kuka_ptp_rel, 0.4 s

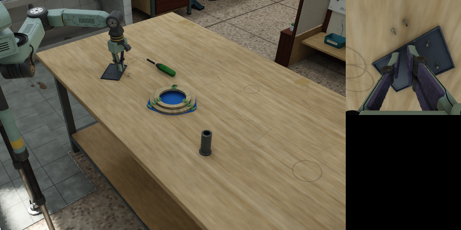R joints -59 96 87 108 84 91 30, 705 36 38, 1 0 -100, -98 -17 -1, 12. Torso joints 578. Base. Camera -43 -1311 927, 49 61 -62, 78 -63 0

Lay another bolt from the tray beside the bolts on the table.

PTP_REL {A1 -5.70, A2 -0.45, A3 -1.52, A4 3.47, A5 -0.19, A6 1.60, A7 30.19}
GRIP(9.4)
